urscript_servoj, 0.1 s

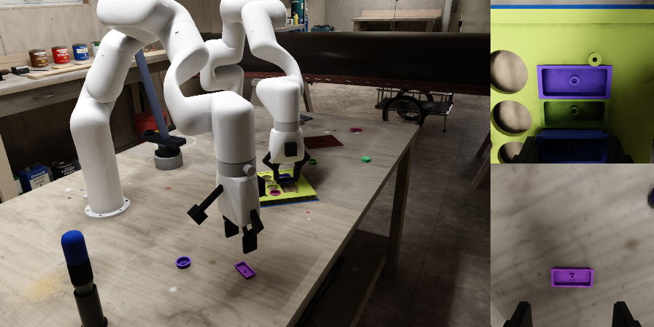R joints 48 29 -59 117 33 52 -94, 561 -383 101, 0 1 -100, -91 42 0, 62. L joints 34 22 3 121 -2 38 170, 462 29 48, 0 0 -100, 74 67 0, 52. Camera 950 -951 555, -50 77 -39, 85 53 -4
servoj([0.8414, 0.5110, -1.0291, 2.0458, 0.5674, 0.9044, -1.6364]) # right
rq_move(78) # right
servoj([0.5876, 0.3828, 0.0560, 2.1067, -0.0354, 0.6568, 2.9682]) # left
rq_move(106) # left

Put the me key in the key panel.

servoj([0.5876, 0.3903, 0.0546, 2.1067, -0.0359, 0.6471, 2.9676]) # left
rq_move(130) # left
